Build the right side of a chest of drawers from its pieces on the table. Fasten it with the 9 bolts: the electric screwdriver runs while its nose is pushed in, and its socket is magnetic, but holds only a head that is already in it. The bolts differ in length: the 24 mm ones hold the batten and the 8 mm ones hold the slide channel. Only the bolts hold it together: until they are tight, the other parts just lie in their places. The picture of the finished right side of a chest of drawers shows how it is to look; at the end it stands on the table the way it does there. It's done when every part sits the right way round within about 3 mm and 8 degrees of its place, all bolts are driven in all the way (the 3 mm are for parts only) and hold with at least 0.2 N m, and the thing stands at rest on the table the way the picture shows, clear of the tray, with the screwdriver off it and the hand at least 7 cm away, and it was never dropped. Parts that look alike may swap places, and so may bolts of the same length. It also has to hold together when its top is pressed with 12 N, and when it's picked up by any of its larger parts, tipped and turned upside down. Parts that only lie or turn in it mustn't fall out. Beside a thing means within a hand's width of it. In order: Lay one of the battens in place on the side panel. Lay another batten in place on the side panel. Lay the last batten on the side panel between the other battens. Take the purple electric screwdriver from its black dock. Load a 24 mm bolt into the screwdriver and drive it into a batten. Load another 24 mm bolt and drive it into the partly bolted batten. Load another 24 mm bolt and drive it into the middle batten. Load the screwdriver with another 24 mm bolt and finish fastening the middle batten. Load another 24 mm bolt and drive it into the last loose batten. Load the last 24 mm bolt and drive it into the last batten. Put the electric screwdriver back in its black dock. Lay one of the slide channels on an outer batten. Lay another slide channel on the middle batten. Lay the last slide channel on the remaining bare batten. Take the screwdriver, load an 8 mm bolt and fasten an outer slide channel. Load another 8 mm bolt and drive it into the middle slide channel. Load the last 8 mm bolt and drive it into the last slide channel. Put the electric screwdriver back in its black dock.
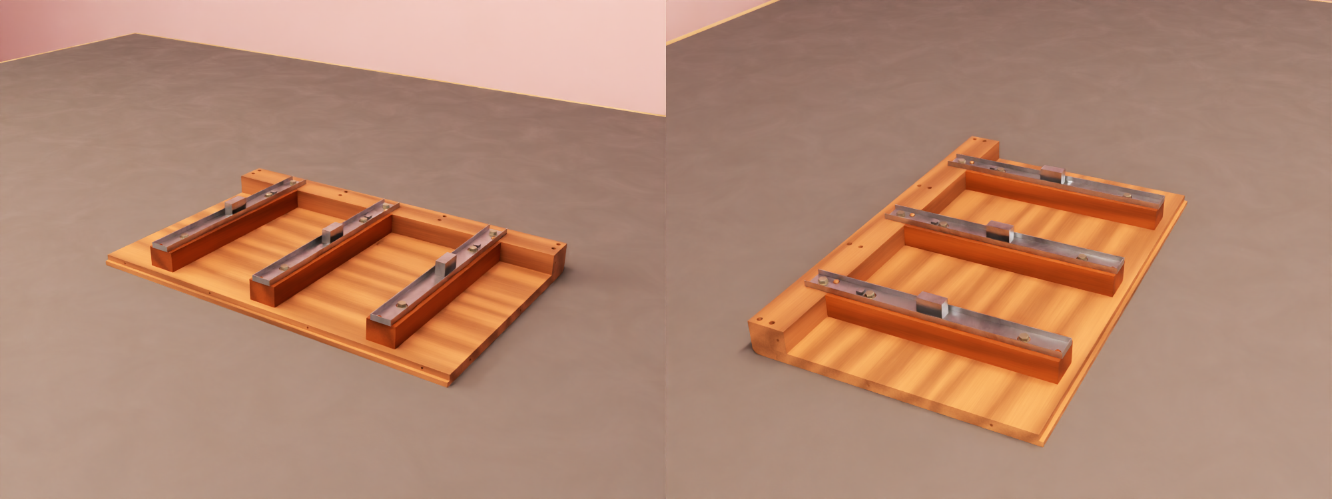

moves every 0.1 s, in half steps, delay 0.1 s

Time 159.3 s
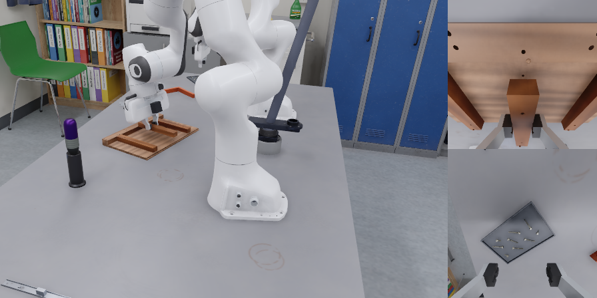C526 R479640776500600500480500402060e525509706 L441652594523596487550500586022e477517535

L492514506
L495516503501500502500
L498516501
L498512499
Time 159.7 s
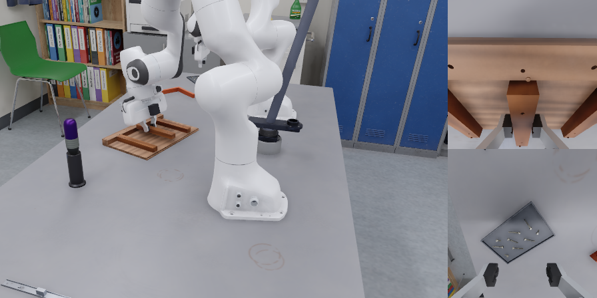C526 R479640776500600500480500402060e525509706 L439655596523596487550500587022e475520537

L499510498
L500508500
L501508502
L502506501
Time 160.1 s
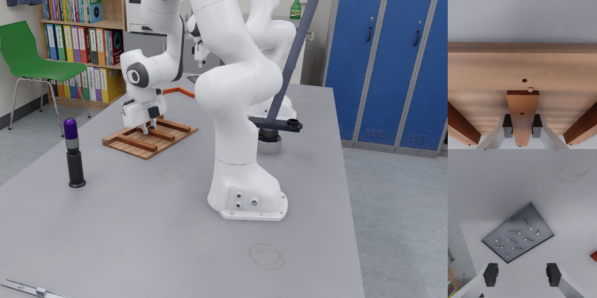C526 R479640776500600500480500402060e525509706 L439658596522597488550500587022e474521537

L502506501
hold
hold
hold
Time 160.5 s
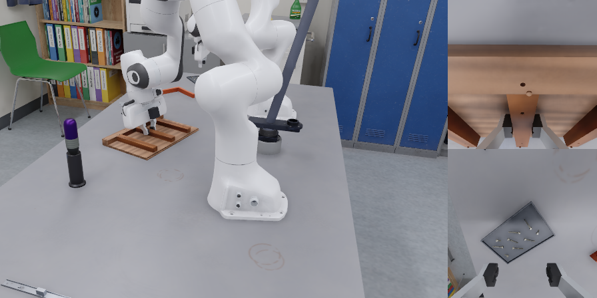C526 R479640776500600500480500402060e525509706 L439658596522597487550500586022e474521538

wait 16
L502504499499498498514
hold
L502504499500500500500
L502504499500500500500
hold
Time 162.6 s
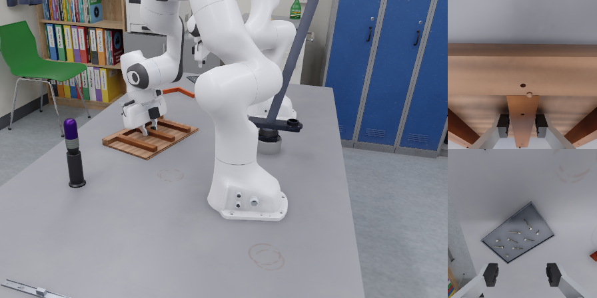C526 R479640776500600500480500402060e525509706 L439659596522597487550500586036e473521538

hold
L500496500
L500488500
L499478502
L499468502
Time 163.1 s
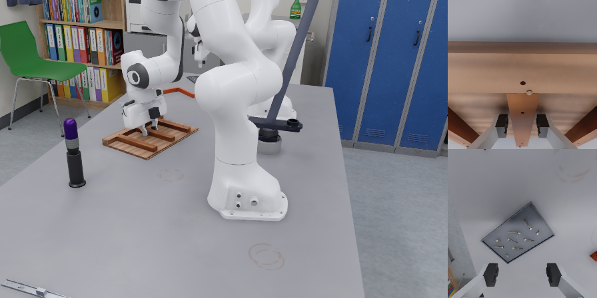C526 R479640776500600500480500402060e525509706 L439658596523597487550500587036e474521538

L501456498
L500442494
L495428488500498500534
L492420483499498502500
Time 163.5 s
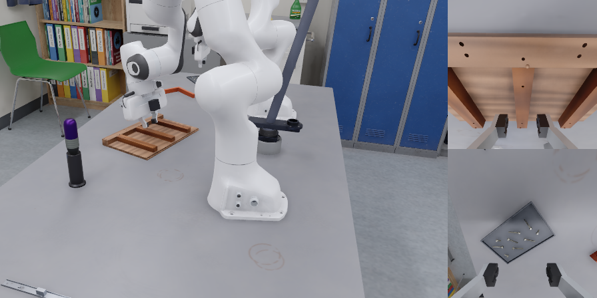C526 R479640776500600500480500402060e525509706 L439649595523597487550500587036e477516533

L488414476499498502500
L486410469499498502500
L482408462499496502500
L481410457501494502500
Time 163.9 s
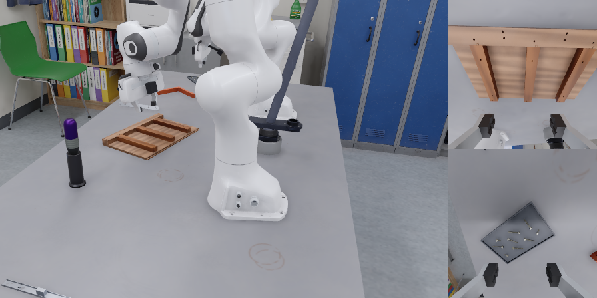C526 R479640776500600500480500402060e525509706 L437631590521597488548500588070e485507524

L478416452501494504500
L476426445499494504500
L471436434499494504500
L468446424501492504500
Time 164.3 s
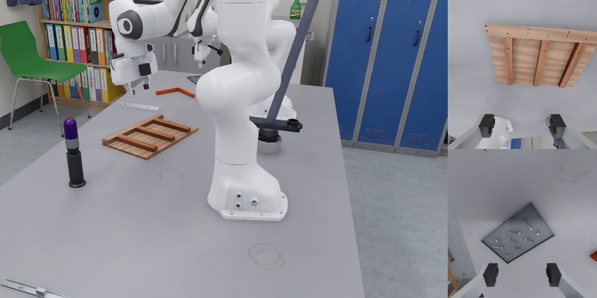C526 R479640776500600500480500402060e525509706 L432611579518598490544501590070e497499509

L463458419502492507500
L459472411500490506500
L458482407500490506500
L455490404502490507500
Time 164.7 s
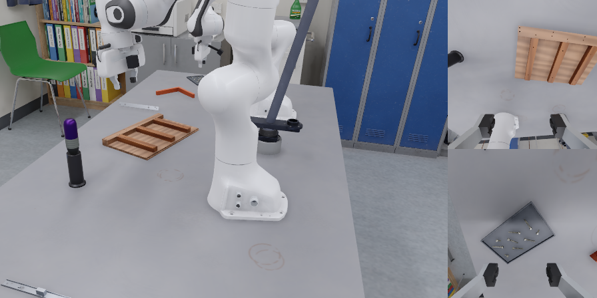C526 R479640776500600500480500402060e525509706 L425604563514599492539501592070e502498502

L455496402502490509500
L457500403502490509500
L458502405502490507500
L460504406502490507500
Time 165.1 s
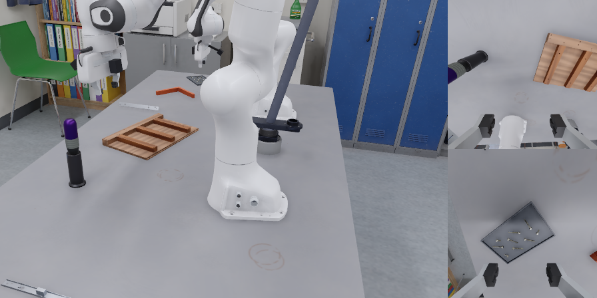C526 R479640776500600500480500402060e525509706 L416603543509599495532501595070e505497496

L460506406502490509500
L458506407502490509500
L458504415502490507500
L463504425502490507500
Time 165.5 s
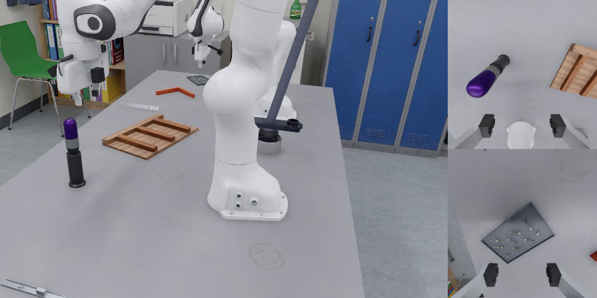C526 R479640776500600500480500402060e525509706 L407604523504600498526501597070e505497493

L471504440503492505500
L479508457501496504500
L489510474499498502500
L497512489
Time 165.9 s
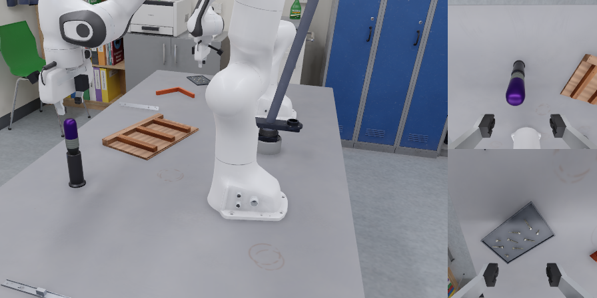C526 R479640776500600500480500402060e525509706 L400605510501600500520499598070e503497492

L499510496
L500506500
hold
hold
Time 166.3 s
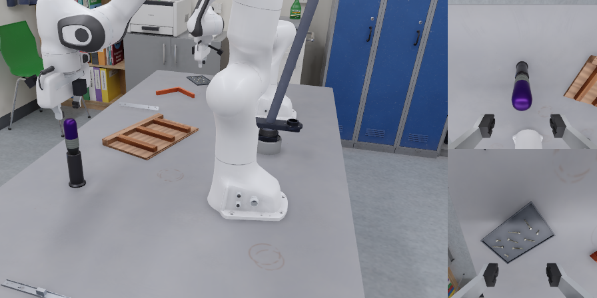C526 R479640776500600500480500402060e525509706 L400607508501600500520500598070e502497493

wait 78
R500500500500502500460
R500500500500508500460 L501506498
R501500498500518500460 L501512498500500500486
R503502497500530500460 L501520498
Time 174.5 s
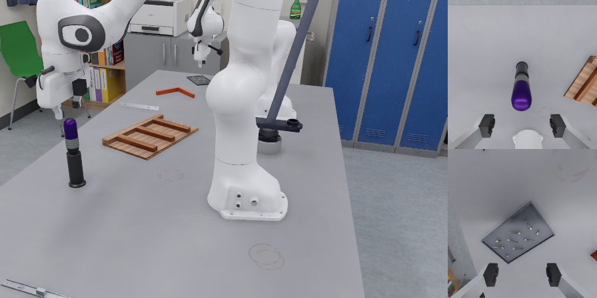C526 R479640776500600500476500403048e524509706 L400607508501600500520500598070e501497493

R505504495500542500469 L501524498
R504508495500554500500 L502530499
R503508497500562500500 L500534500
R505510497500566500500 L500536500
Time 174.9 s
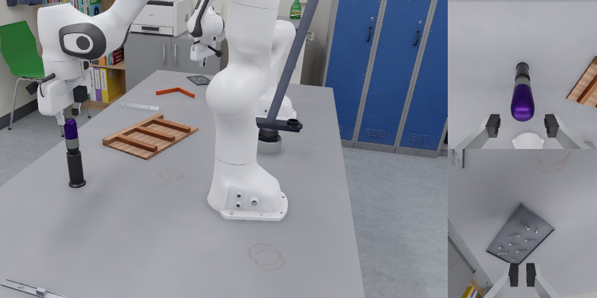C526 R479640775500600500449500414009e523509705 L400612508501600500520500598056e499498494

R507508498500566500500 L501534498
R505508495500566500500 L500528500
R504506495500566500500 L499522502
R505508495500566500500 L499516502
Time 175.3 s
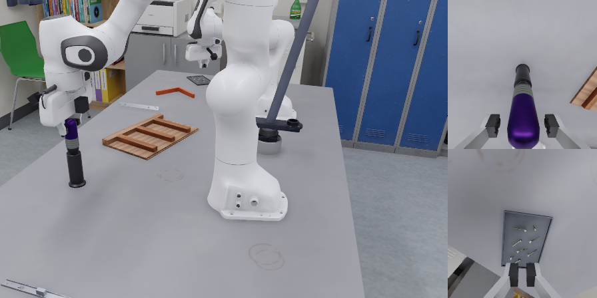C526 R481642774500600500414500449009e521509705 L400619508501600500520500598056e494499496

R507508498500564500500 L500510500
R507508498500564500500
R507506498499564498500
R505508497499566498500 L499500502
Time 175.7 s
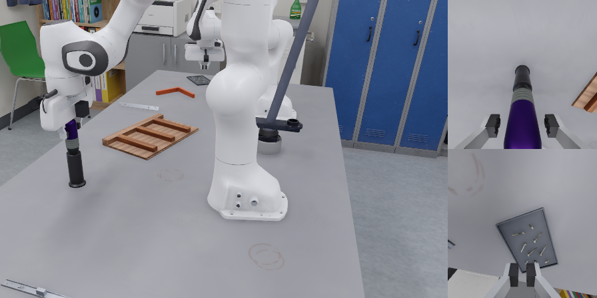C526 R482644774499600500400499496009e519509704 L400621508501600500520500598056e492499496

R505508497500566500500
R505508495500566500500
R505506495500564500500
R505508495500564500500
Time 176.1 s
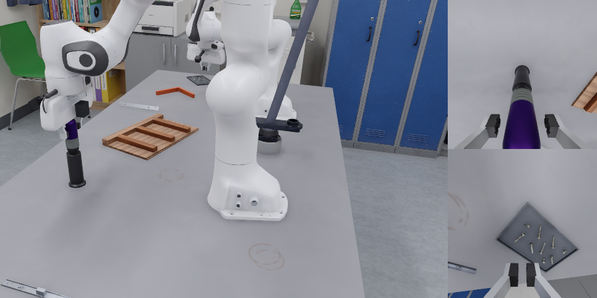C526 R483645773500600500410500544009e516510703 L400622508501600500520500598056e492499496

R505508495500564500500
R505512497500560500500
R502516499500554500500
R504520499501542498500
